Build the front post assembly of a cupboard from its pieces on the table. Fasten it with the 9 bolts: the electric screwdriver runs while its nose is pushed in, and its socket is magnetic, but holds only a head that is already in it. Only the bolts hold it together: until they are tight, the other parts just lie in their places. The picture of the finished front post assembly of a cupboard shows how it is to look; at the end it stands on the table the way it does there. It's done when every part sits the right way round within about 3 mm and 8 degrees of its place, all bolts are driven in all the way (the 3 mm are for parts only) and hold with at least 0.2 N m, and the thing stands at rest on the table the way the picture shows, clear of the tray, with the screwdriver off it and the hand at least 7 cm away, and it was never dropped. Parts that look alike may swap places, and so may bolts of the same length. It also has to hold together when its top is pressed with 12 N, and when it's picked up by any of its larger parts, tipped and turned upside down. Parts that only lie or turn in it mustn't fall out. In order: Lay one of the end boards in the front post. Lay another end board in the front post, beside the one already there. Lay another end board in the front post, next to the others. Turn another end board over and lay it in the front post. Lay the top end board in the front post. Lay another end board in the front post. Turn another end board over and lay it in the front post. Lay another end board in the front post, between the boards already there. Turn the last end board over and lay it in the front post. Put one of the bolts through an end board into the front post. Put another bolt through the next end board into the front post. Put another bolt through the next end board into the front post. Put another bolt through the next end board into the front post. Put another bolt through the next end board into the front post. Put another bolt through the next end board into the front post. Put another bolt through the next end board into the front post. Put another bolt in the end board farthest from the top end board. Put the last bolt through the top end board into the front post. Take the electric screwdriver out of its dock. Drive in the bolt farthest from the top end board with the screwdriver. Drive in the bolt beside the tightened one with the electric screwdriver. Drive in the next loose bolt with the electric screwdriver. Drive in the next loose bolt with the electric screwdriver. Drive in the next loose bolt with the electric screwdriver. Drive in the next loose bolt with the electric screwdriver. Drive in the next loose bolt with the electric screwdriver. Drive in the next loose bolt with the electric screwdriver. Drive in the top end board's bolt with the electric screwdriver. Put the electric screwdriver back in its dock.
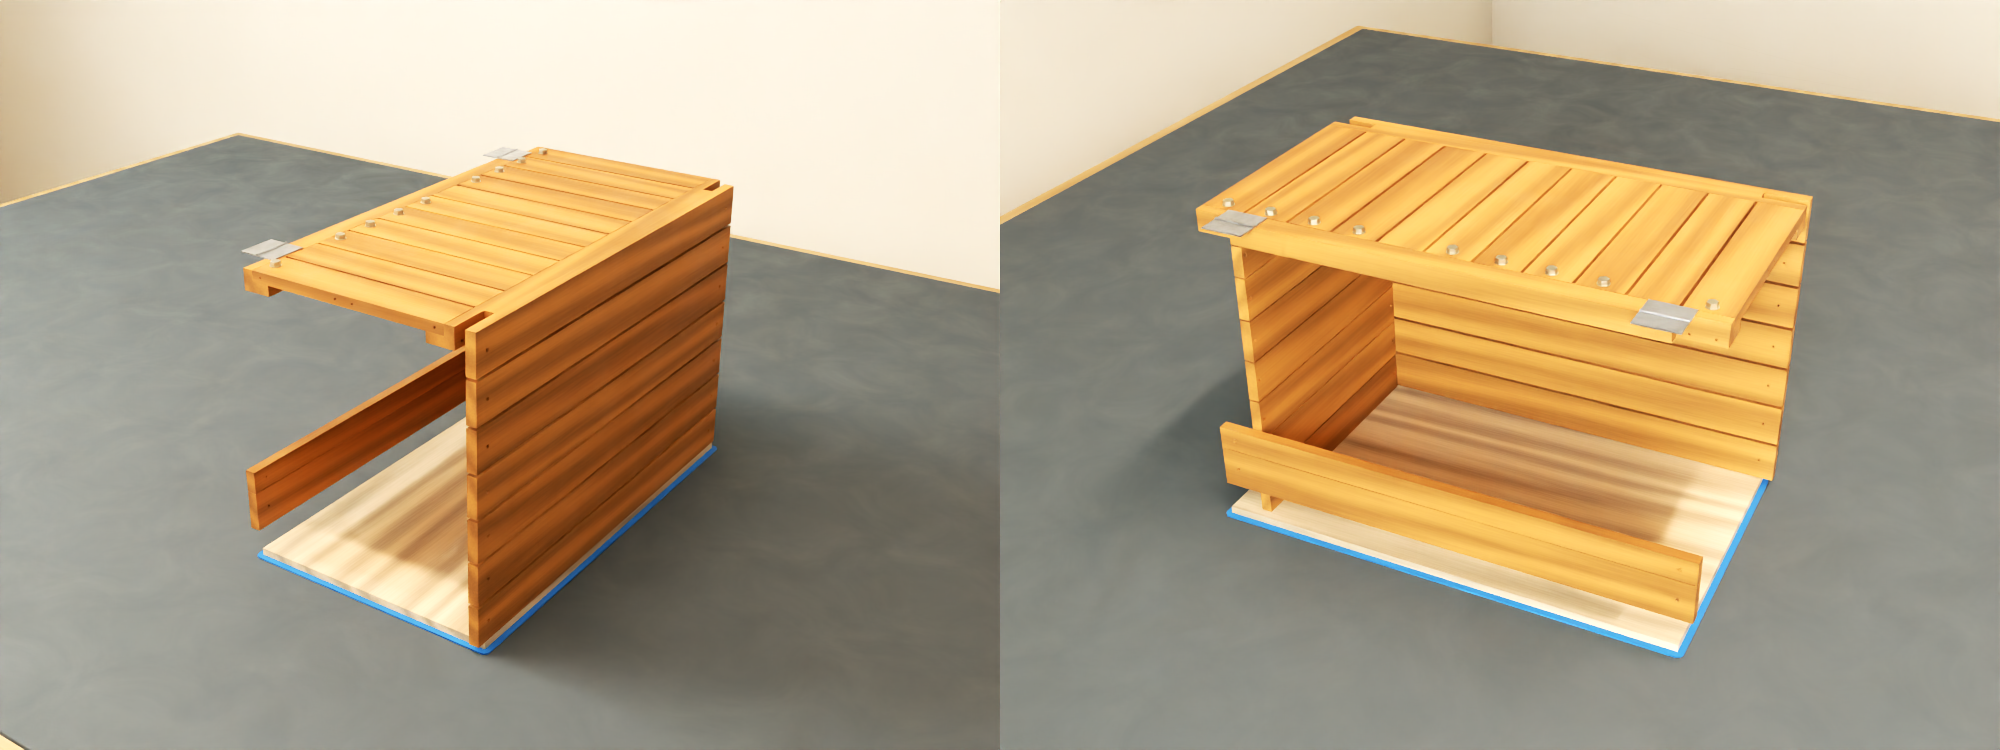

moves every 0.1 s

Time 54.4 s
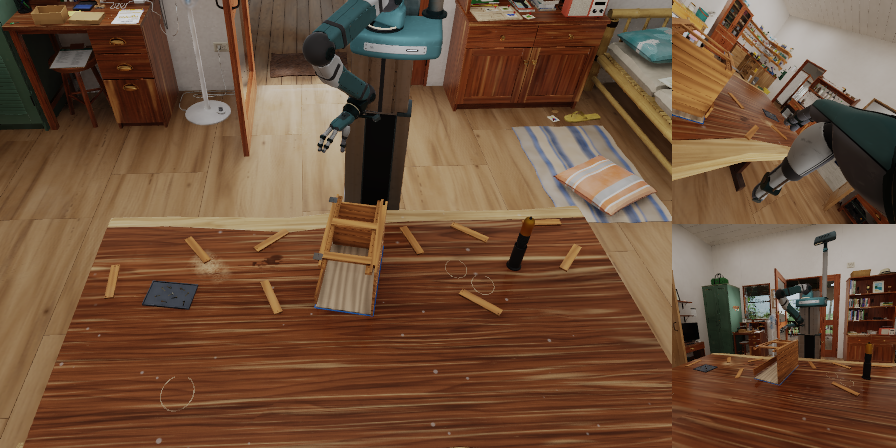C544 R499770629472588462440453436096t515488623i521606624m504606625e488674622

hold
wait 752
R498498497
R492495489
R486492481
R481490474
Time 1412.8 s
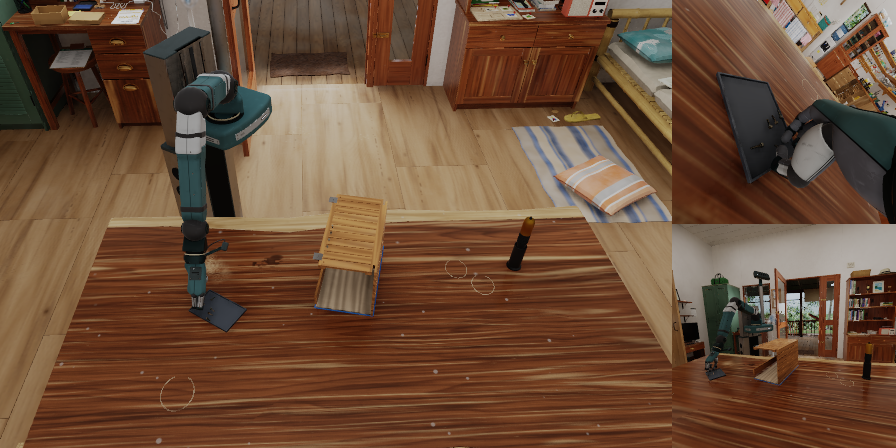C544 R399818493493600496506496400000t517536606i519558608m507543575e399693572

R500508499
R500506500
hold
R500500500
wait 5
Ri499501500
hold
hold
hold
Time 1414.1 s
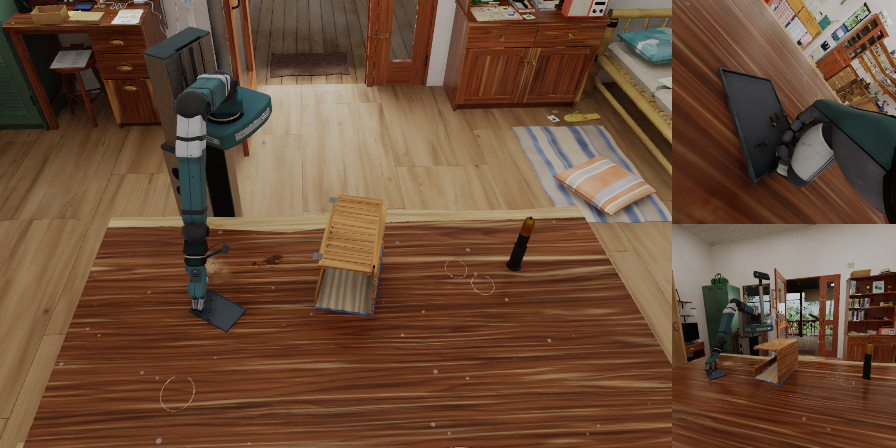C544 R399820493493600495505496400000t517536606i518559608m507544575e399695572

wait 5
Rt500504500i500495500
hold
Ri500495500
Rt500503500i500496500
Rt500503500
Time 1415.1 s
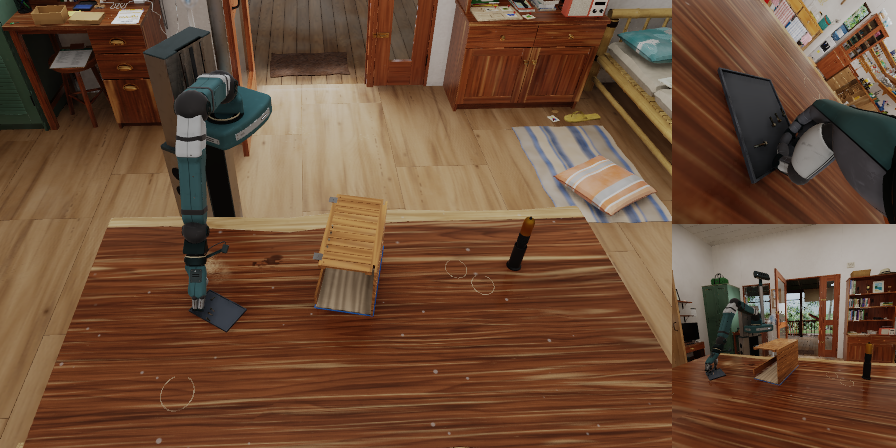C544 R399820493493600495505496400000t517540607i519553608m507543575e399695572

R500500500t500501500i500499500
Rt500501498i500498498m500500499
Rm500500497
Ri501497499
Rt501502499m500500497
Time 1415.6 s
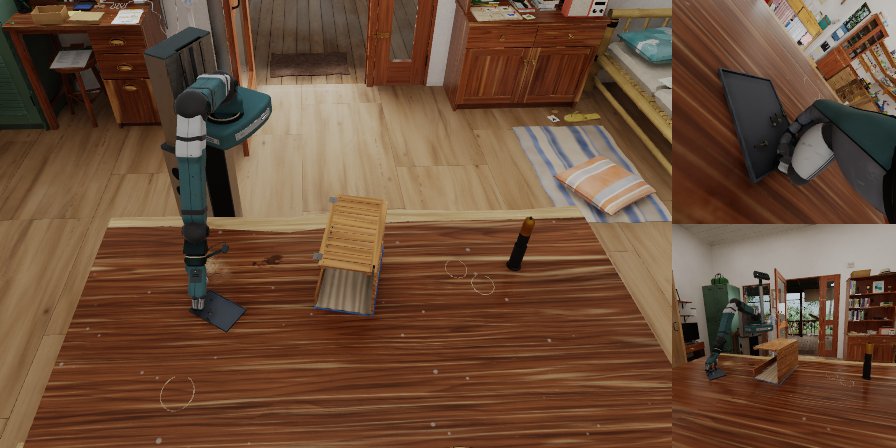C544 R399820493493600495505496400000t517540606i519552608m507544572e399695572

Rm500500497
Ri500498499m500500497
hold
hold
hold
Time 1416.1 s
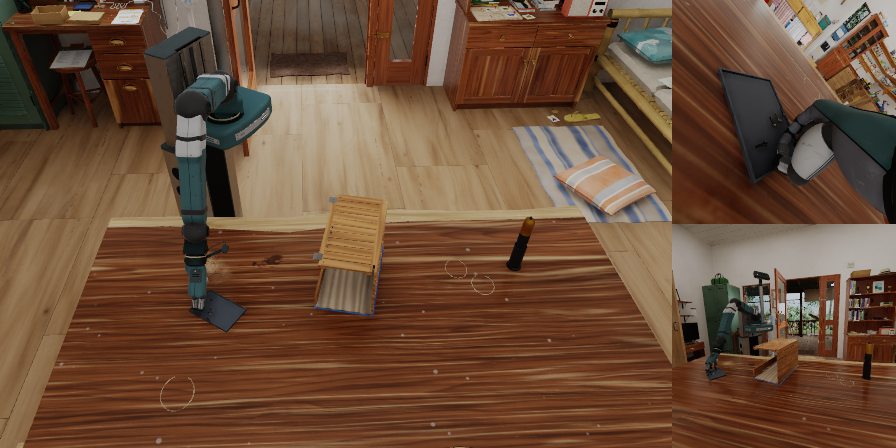C544 R399820493493600495505496400000t518539606i519552608m507544569e399695572

hold
R500499499
R500498499t500502500i500499499
R500496499t500501500m500500501
R500495500
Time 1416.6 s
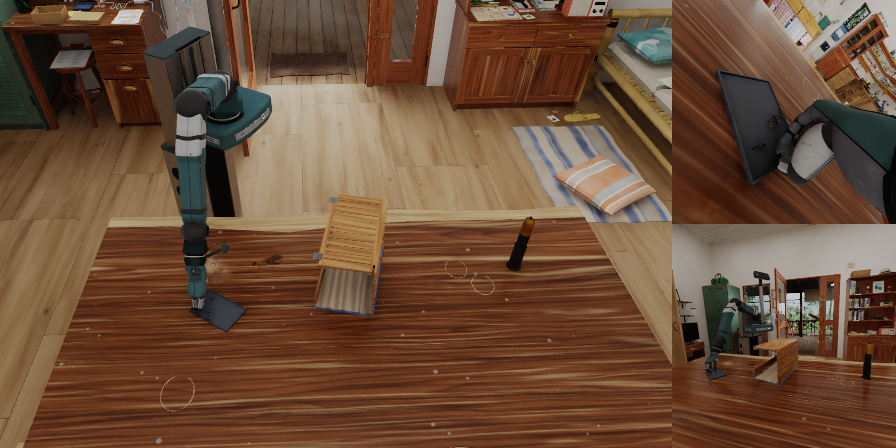C544 R399819492493600495505496400000t518540606i519552608m507544569e399694572

R500494500m500500502
R500494501
R500495501
Rm500500501
hold
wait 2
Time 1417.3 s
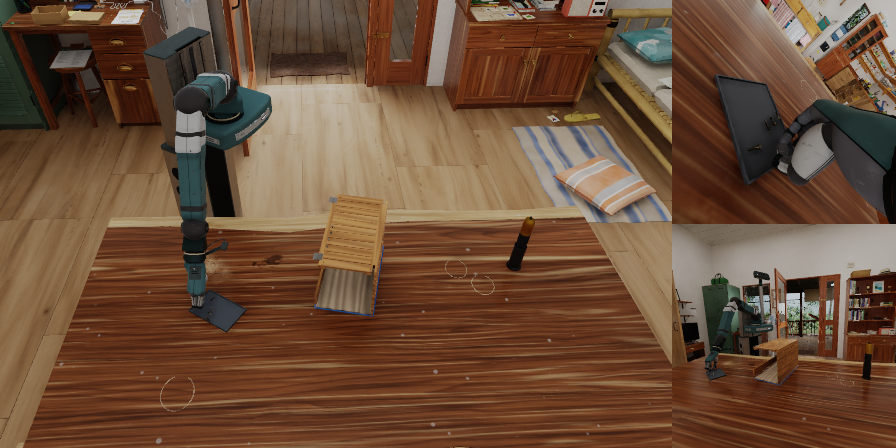C544 R399817493493600495505496400000t518540606i519552608m506543571e399692573

Rm499500501
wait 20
Ri500499500
hold
hold
Ri500499499
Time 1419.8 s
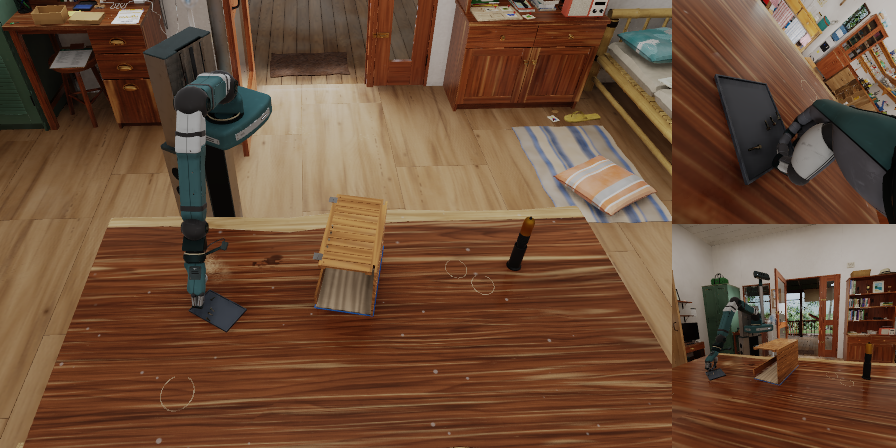C544 R399817493493600495505496400000t518539606i519552608m506543572e399692573

hold
hold
hold
hold
hold
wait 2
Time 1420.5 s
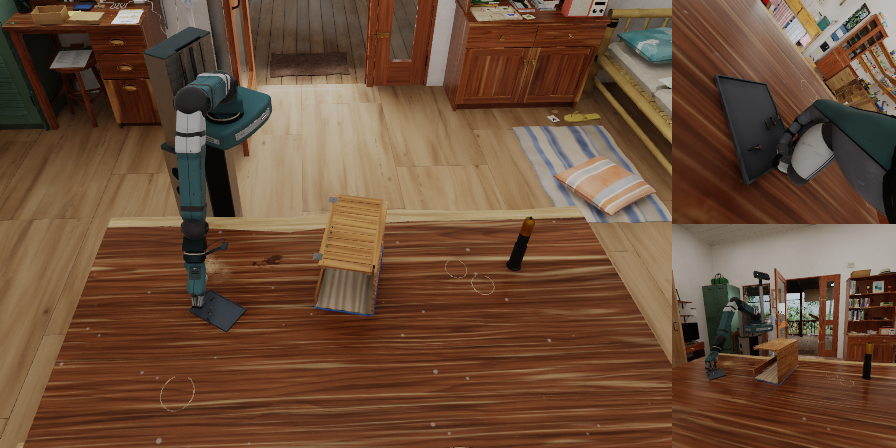C544 R399817493493600495505496400000t518540606i519553608m506543572e399692573

R501497500
R502489501
R504482501499498501500
R508477502499496502500
R512475502498495502500
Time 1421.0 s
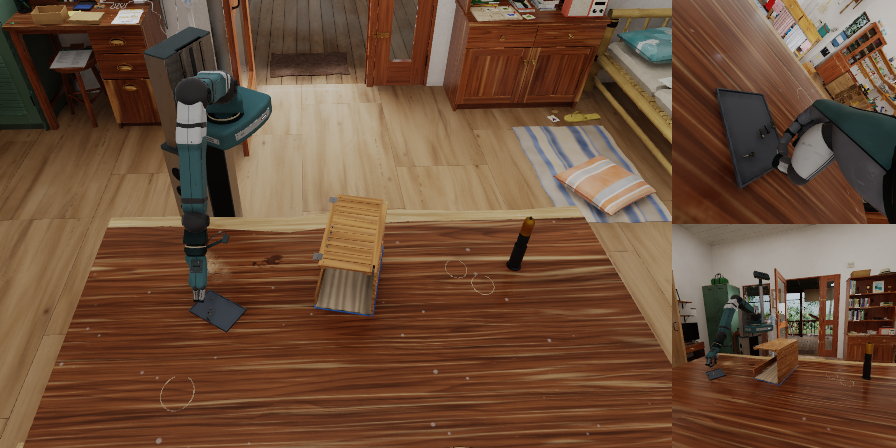C544 R402808493491599494509494401000t518540606i519553608m506543572e400687575

R515475502498494502500
R517475502498494503500
R519475502498493503500
R519475503498493503500
R518476503498493503500
